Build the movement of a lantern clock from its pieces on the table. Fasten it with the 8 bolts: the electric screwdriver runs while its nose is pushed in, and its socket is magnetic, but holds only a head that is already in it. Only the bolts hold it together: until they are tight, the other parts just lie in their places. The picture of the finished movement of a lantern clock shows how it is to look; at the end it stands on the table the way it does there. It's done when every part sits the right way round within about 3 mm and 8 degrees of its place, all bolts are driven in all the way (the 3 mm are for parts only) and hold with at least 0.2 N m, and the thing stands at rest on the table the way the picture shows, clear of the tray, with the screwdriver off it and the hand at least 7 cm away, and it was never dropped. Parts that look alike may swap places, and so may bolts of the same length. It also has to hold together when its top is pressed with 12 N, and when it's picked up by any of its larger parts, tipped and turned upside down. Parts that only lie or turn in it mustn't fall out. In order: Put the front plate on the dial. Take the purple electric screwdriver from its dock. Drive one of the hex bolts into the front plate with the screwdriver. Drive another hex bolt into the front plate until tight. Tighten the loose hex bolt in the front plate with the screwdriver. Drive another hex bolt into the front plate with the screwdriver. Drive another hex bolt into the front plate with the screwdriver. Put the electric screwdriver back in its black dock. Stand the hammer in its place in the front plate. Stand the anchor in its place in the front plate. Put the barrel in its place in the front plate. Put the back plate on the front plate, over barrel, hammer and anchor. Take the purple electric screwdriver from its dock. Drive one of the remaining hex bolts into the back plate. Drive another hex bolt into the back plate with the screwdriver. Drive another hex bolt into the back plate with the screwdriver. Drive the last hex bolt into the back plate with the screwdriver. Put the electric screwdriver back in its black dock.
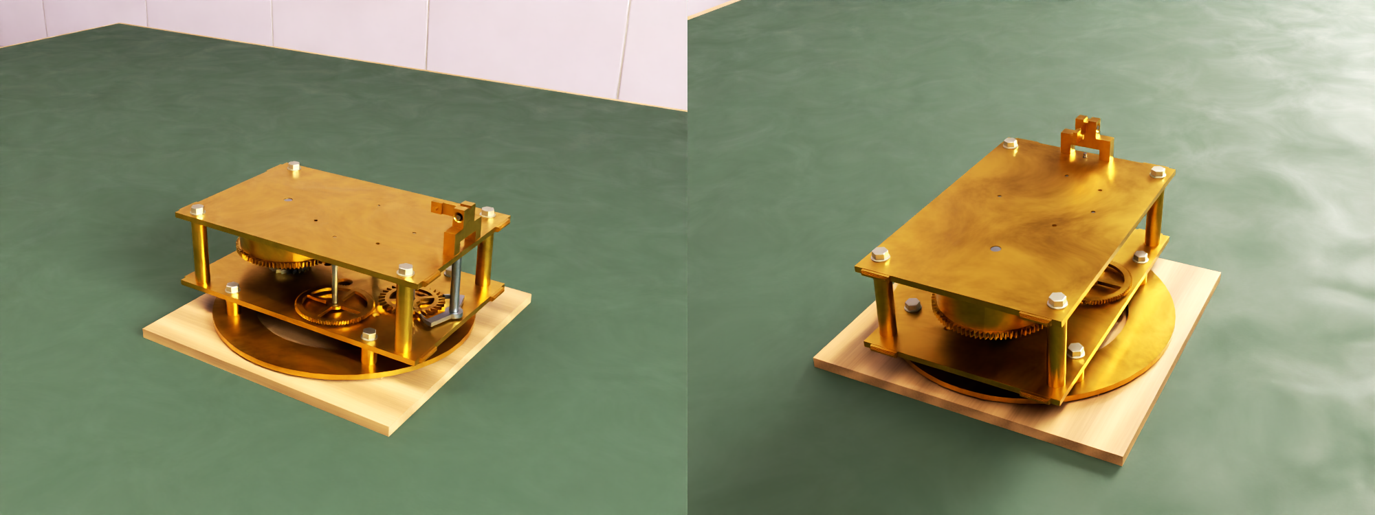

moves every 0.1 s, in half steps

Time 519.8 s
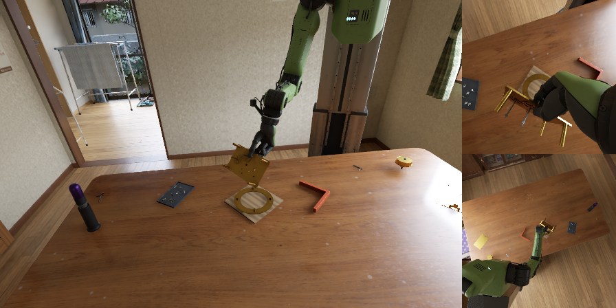C530 R513618446437558449543581540000t515539624i524554624m507554625r489543556e564574524

Rm498487493
hold
Rt500515494
Rm496487492
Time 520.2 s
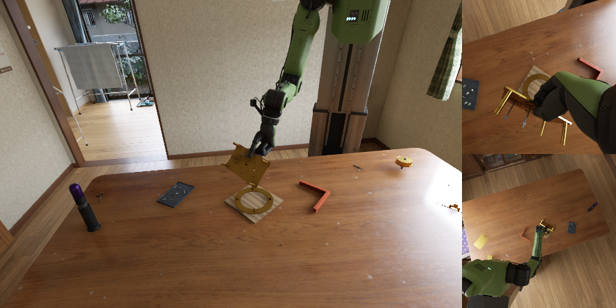C530 R513618446437558449543581540000t515539624i524553624m509553625r489543556e564574524

Rt501515494m496486492
Rm497487493
Rm501491496
Ri498493497m502495498
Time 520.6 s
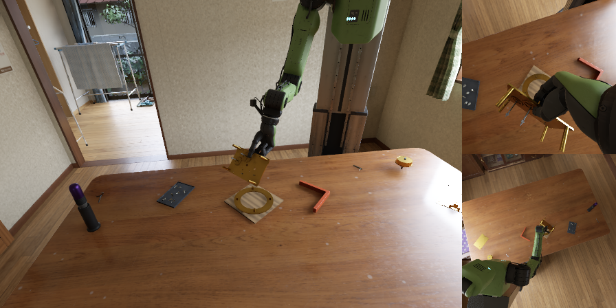C530 R513617446437558449543581540000t515539624i524554624m507553625r489543556e564574524

Rm498490494
Rt501514495
Rm500489494
Rm501492496
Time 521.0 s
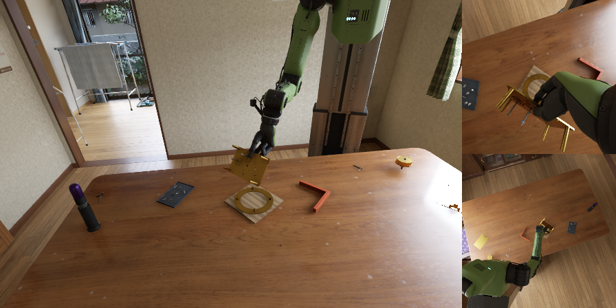C530 R513617446437558449543581540000t515539624i524554624m505553624r489543556e564574524

hold
Rm499490495
hold
Rm500490495
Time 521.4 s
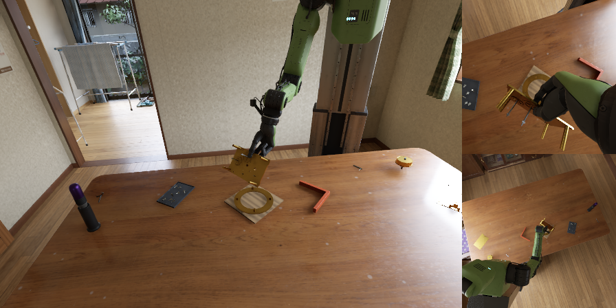C530 R513618446437558449543581540000t515539624i524554624m504553624r489543556e564574524

hold
Rm501491496
Rm500490495
hold
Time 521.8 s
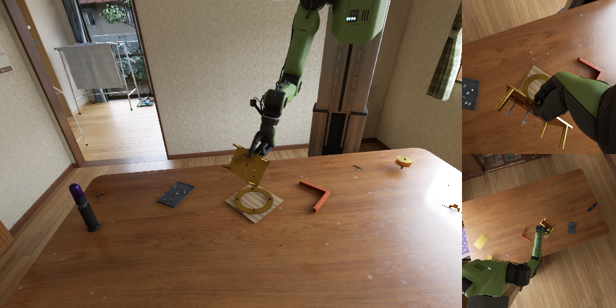C530 R513618446437558449543581540000t515539624i524554624m506554625r489543556e564574524

Rm499489494
Ri498493497
hold
hold
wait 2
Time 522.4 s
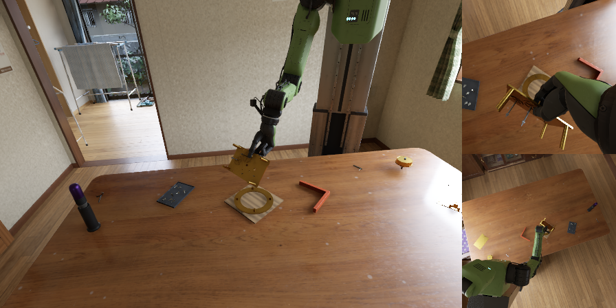C530 R513618446437558449543581540000t515539624i523554624m506553625r489543556e564574524

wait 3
R502496500498500500500
R507492494496502501500
R511486487494502500500
R513474478494496500500
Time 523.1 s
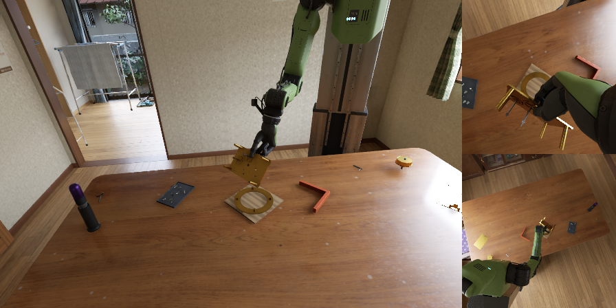C530 R515616444437557448544582537000t515539624i523554624m506553625r489543556e565574523

R511468477498492500500
R505476486502490501500
R499488496
R499496502500496502500
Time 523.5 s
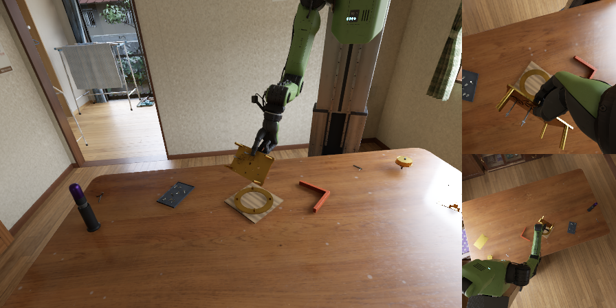C530 R516612441440558445541582541000t515539624i523554624m506553625r489543556e565574521

hold
hold
hold
hold
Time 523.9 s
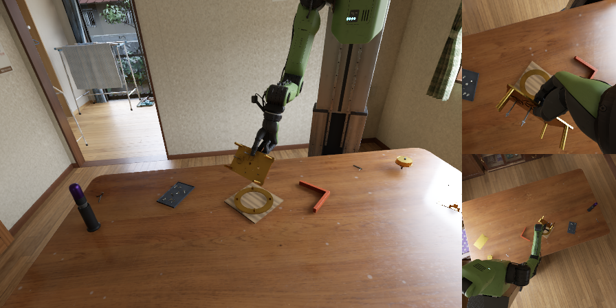C530 R516613441440558444541582541000t515539624i523554624m506553625r489543556e565574521

hold
hold
hold
hold
R500506502e500510498
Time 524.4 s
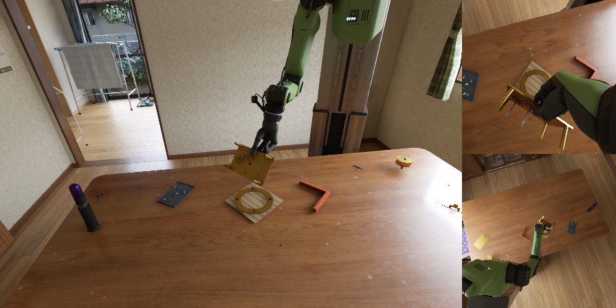C530 R516613441440558444541582541000t515539624i523554624m506553625r489543556e565574521

R500522502e500526498
R500538502e500544498
R500550500e500556498
R500558502e500564498
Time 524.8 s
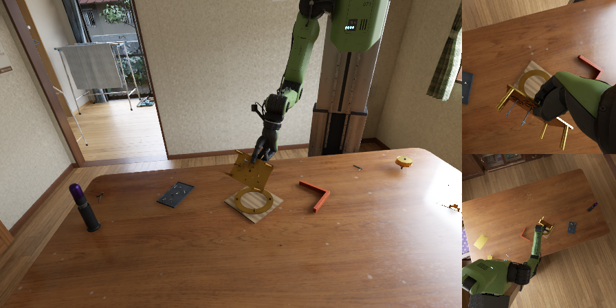C530 R515622441440558445541582541000t515539624i523554624m506553625r489543556e565581521

R502560501e500570498
R502556501e498574499
R500550502e497574497
R500540502e495568497
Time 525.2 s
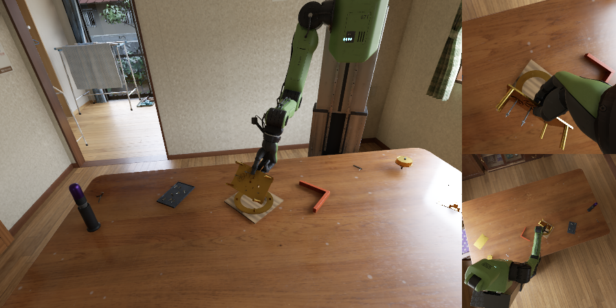C530 R515635441440558444541582541000t515539624i523554624m506553625r489543556e565591521

R500524502e495556497
R500508500e497536497
hold
hold
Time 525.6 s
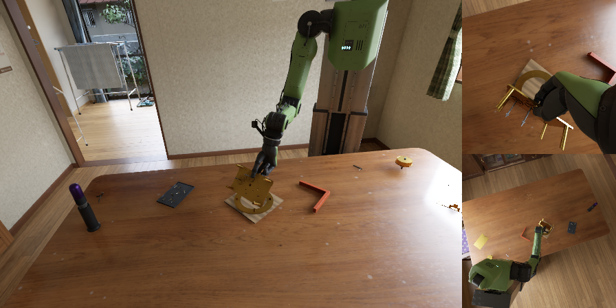C530 R515637441440558444541582541000t515539624i523554624m506553625r489543556e565599521

hold
R501498504
hold
hold
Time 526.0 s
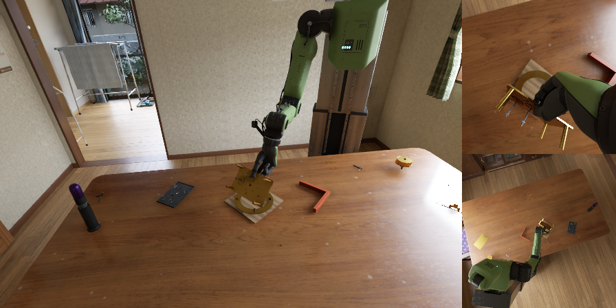C530 R515637441440558444541582541000t515539624i523554624m506553625r489543556e565598521

hold
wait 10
Rm499490495
hold
hold
